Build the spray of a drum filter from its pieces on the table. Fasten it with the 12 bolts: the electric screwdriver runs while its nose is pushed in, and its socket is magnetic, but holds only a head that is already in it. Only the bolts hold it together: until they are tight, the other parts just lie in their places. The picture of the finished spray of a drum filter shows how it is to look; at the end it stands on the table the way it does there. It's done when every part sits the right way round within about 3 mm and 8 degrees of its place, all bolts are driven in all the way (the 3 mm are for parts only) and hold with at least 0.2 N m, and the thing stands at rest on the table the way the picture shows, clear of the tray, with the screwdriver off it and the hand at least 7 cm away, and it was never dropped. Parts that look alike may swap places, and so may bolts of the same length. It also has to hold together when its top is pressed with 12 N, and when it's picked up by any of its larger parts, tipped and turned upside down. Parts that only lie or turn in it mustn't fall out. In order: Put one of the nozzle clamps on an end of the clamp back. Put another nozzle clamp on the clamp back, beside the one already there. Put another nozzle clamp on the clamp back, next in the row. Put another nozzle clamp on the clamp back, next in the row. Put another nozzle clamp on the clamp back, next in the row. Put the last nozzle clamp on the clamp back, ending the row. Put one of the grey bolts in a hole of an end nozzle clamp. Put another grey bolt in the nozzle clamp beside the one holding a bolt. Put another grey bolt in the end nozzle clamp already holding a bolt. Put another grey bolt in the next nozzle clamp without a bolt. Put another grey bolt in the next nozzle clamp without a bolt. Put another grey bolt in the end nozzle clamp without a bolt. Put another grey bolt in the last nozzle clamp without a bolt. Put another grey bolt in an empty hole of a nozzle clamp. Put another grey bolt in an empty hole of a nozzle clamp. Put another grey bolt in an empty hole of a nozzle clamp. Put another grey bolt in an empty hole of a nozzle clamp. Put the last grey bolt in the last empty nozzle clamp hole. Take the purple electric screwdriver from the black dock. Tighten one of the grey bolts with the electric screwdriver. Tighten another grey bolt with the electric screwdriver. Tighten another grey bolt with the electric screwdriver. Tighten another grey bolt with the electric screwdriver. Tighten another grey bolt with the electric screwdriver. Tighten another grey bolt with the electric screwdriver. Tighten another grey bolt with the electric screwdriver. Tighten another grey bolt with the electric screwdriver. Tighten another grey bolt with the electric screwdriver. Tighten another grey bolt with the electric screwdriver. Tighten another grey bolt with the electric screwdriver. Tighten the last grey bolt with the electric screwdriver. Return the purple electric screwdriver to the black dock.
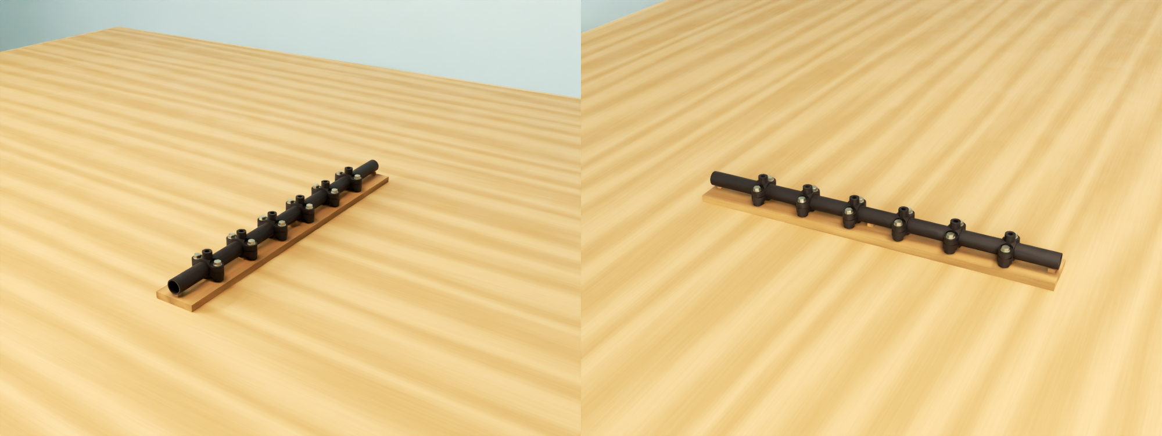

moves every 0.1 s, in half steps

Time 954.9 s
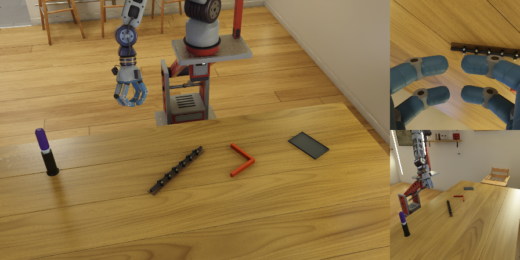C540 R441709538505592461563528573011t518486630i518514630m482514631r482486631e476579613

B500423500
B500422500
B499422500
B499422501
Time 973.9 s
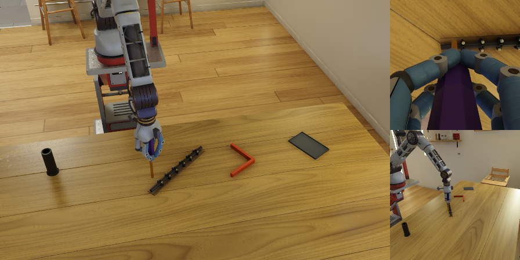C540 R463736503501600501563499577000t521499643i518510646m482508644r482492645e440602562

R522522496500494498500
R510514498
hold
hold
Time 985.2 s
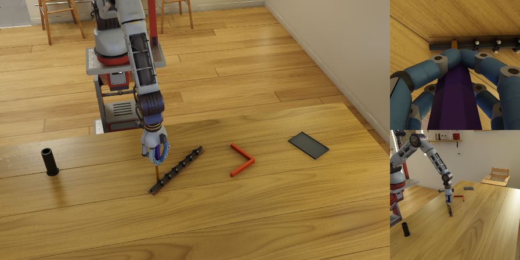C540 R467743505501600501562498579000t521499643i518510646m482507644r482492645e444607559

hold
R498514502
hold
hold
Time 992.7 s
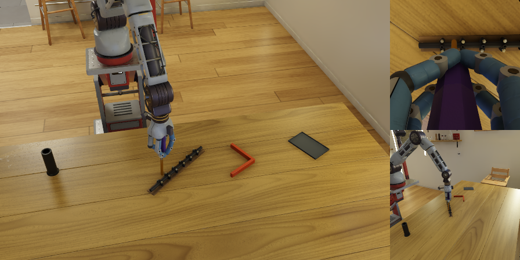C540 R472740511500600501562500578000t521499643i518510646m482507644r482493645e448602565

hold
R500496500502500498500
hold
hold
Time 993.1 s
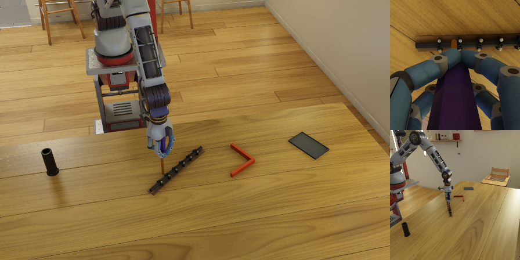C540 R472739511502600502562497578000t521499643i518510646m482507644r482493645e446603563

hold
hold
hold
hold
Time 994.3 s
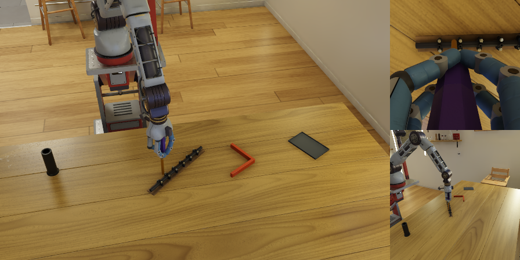C540 R472739511501600502562497578000t521499643i518510646m482507644r482493645e446603563

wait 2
R500498502
R504498506
R508498508
R508500508
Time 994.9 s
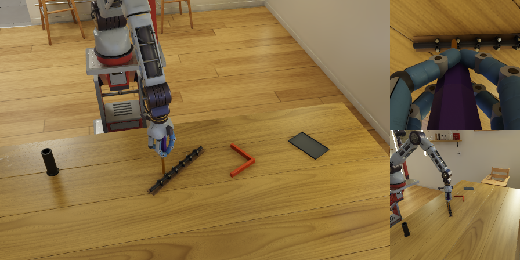C540 R473739512501600502562497578000t521499643i518510646m482507644r482493645e447603564

R508500508
R508500510
hold
R502500502
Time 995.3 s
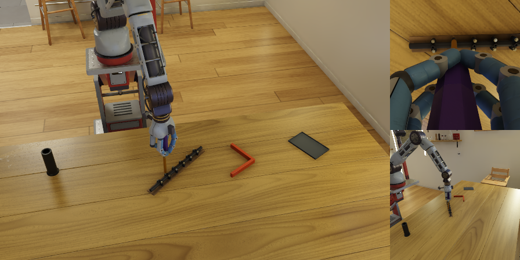C540 R474740514501600502562497578000t521499643i518510646m482507644r482493645e448602565

R500502500
R500502500
R500502500
R500502500
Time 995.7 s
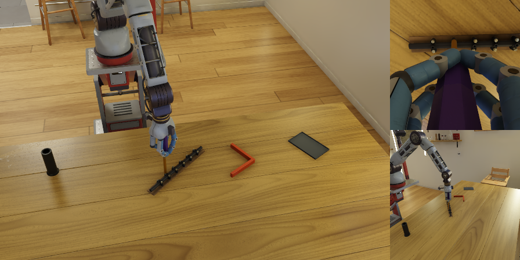C540 R474740514501600502562497578000t521499643i518510646m482507644r482493645e448603564

R500498500
hold
hold
hold
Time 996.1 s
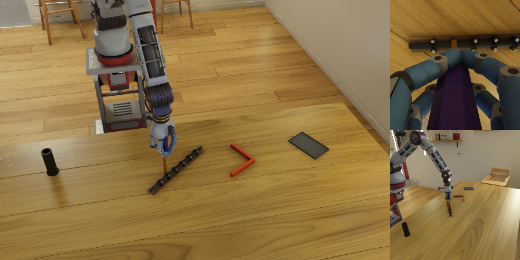C540 R474740514501600502562497578000t521499643i518510646m482506644r482493645e448603564

hold
hold
hold
hold
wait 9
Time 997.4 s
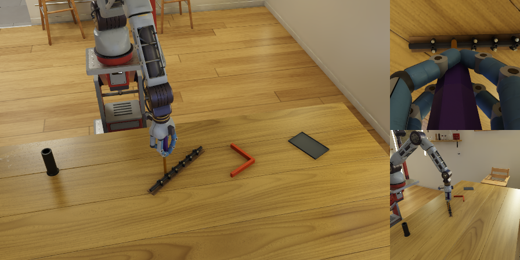C540 R474740514501600502562497578000t521499643i518510646m482506644r482493645e448603564

R502500502
hold
R500502502
R496500502
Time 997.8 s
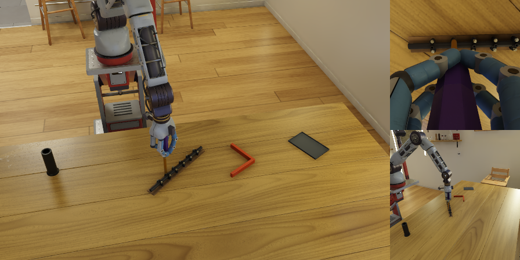C540 R474741514502600502562497578000t521499643i518510646m482506644r482493645e448603564

R496502500
hold
R498500498
R498500498
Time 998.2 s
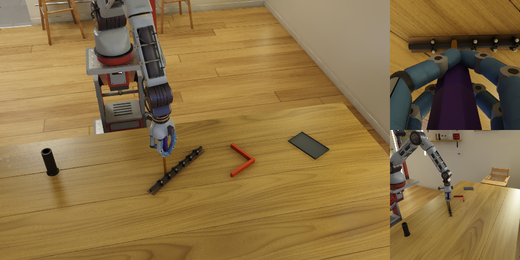C540 R473741514502600502562497578000t521499643i518510646m482506644r482493645e448603564

R500500496
R502500498
hold
R502500502
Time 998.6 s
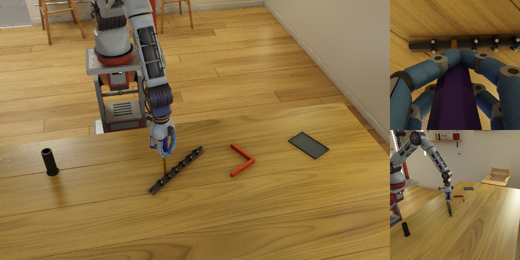C540 R474741513502600503562497578000t521499643i518510646m482506644r482493645e448603564

hold
R500498502
hold
R498500500
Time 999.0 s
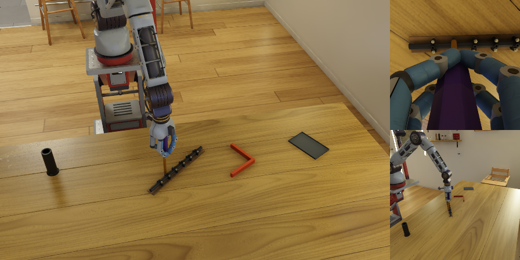C540 R474741514502600502562497578000t521499643i518510646m482506644r482493645e448603564

hold
hold
hold
hold
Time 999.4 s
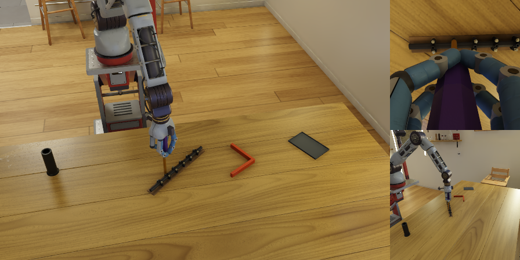C540 R473741514502600502562497578000t521499643i518510646m482506644r482493645e448603564

hold
hold
hold
hold
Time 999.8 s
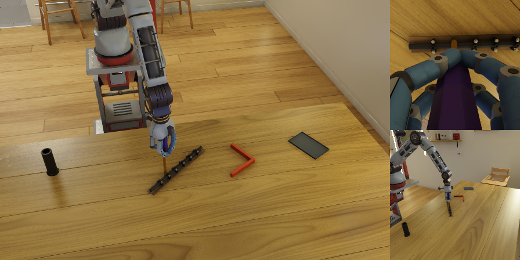C540 R473741514502600502562497578000t521499643i518510646m482506644r482493645e448603564

hold
hold
hold
hold
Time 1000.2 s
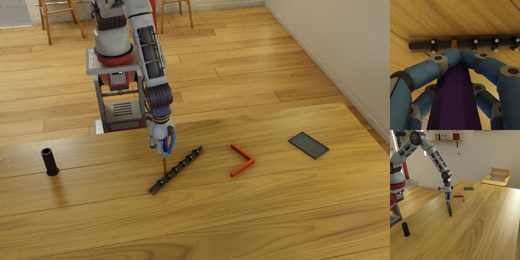C540 R473741514502600502562497578000t521499643i518510646m482506644r482493645e448603564

hold
hold
R500502502
R500506502
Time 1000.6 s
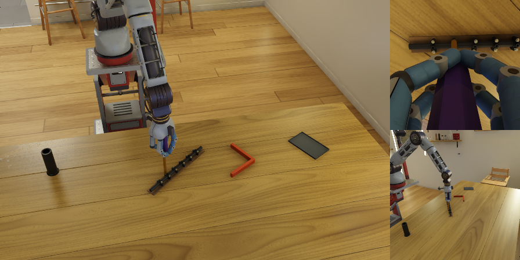C540 R473741514502600502562497578000t521499643i518510646m482506644r482493645e448603564

R500510500
R500510500
hold
R500508502
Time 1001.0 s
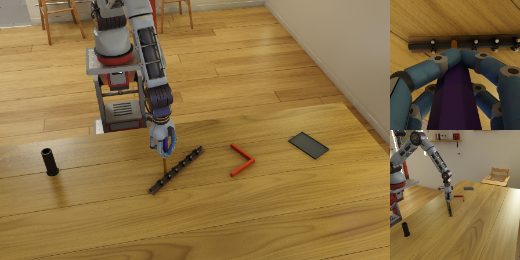C540 R474741514502600502562497578000t521499643i518510646m482506644r482493645e448604564

R500510502
R500510502
R500510502
R500510502
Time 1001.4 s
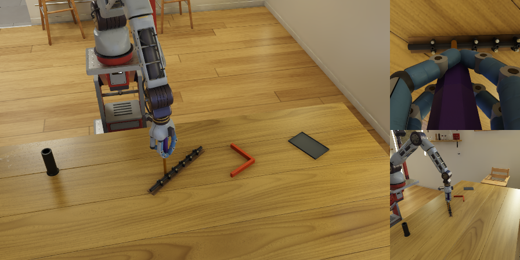C540 R474742514502600502562497578000t521499643i518510646m482506644r482493645e448604564

R500512502
hold
hold
hold
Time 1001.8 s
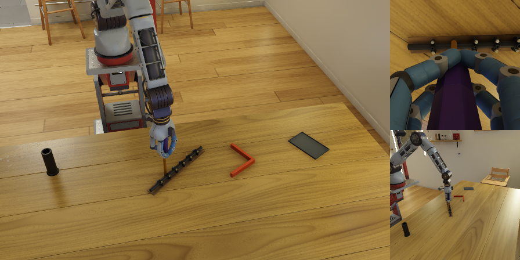C540 R474742514501600502562497578000t521499643i518510646m482506644r482493645e448604563

R500512502
hold
hold
R498512502
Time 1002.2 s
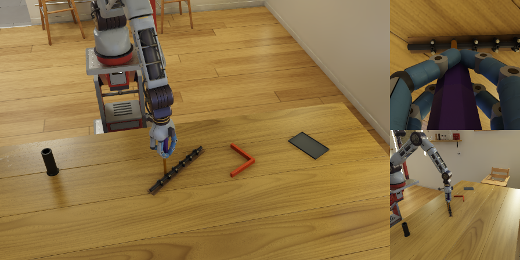C540 R474742514501600502562497578000t521499643i518510646m482506644r482493645e448604563

hold
hold
R500512502
hold
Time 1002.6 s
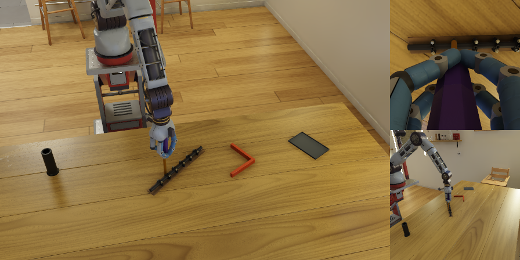C540 R474743514502600502562497578000t521500643i518510646m482506644r482493645e448604563

hold
R500512502
hold
hold
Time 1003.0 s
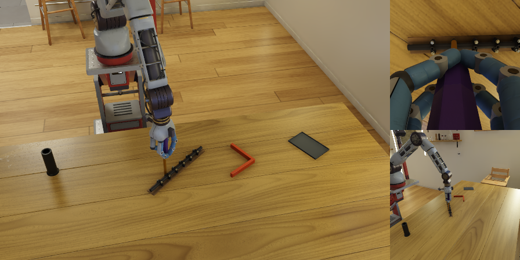C540 R474743514501600502562497578000t521500643i518510646m482506644r482493645e448604563

R498512502
hold
hold
R500512502
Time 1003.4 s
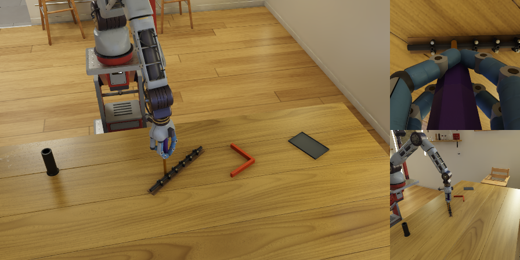C540 R474743514502600502562497578000t521500643i518510646m482506644r482493645e448604563

hold
hold
hold
R500512502
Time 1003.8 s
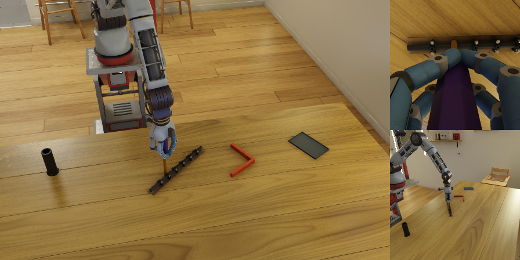C540 R474743514502600502562497578000t521500643i518510646m482506644r482493645e448605563

hold
hold
R498512500
Rr500534477
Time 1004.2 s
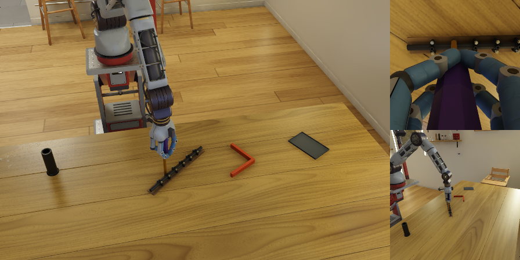C540 R474743514501600502562497578000t521499643i518510646m482506644r482494645e448605563

hold
R500512502
hold
hold
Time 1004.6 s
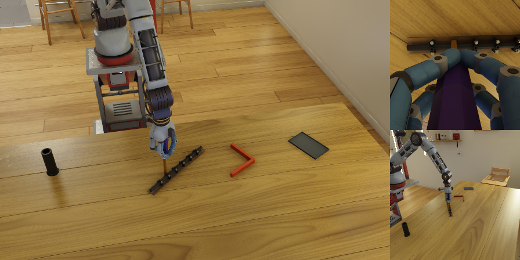C540 R474743514502600502562497578000t521499643i518510646m482506644r482493645e448605563

hold
hold
R500510504498500502500
R504502508494500506500
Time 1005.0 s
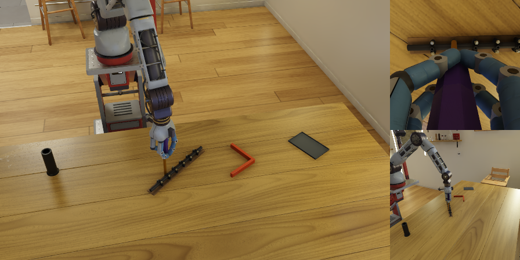C540 R474743514501600502562498578000t521499643i518510646m482506644r482493645e449605563

R510498516488500510500
R516500524480500516500
R521506530476500521500
R525508535474500523500
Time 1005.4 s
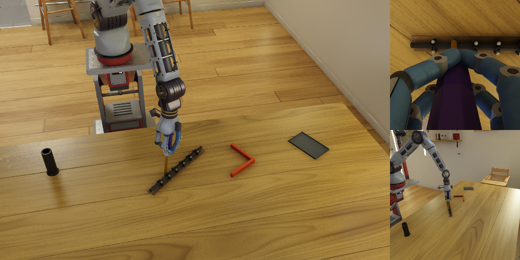C540 R477743518490599488561516577000t521499643i518510646m482506644r482493645e454602569

R523512532474500521500
R519512528478500520500
R514510518486500514500
R508504508492502508500
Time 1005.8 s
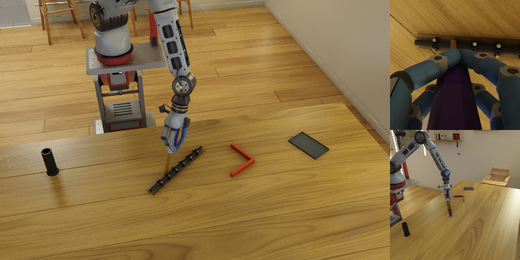C540 R480744522480595474559532574000t521499643i518509646m482506644r482493645e464602575

R500498502
R498492500502500500500
R494486496506500496500
R490482490510500492500
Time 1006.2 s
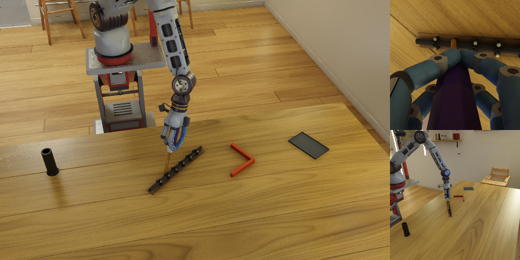C540 R480742522481595476559531574000t521499643i518510646m482506644r482493645e463601575

R488482486514500488500
R490484488518500486500
R496488494520500484500
R496492496520500482500
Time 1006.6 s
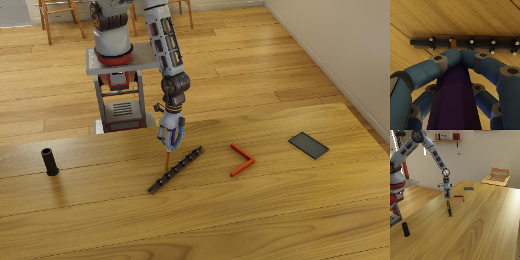C540 R479740521490599488562515577000t521499643i518509646m482506644r482493645e457599572

R494494496520500482500
R494496494520500482500
R496498496518500484500
R498498498510500490500
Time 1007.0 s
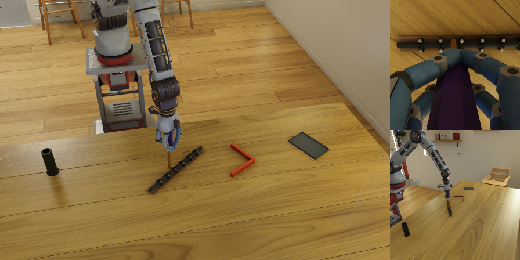C540 R478739520501600501562498578000t521499643i518509646m482506644r482493645e451600568

hold
hold
hold
hold
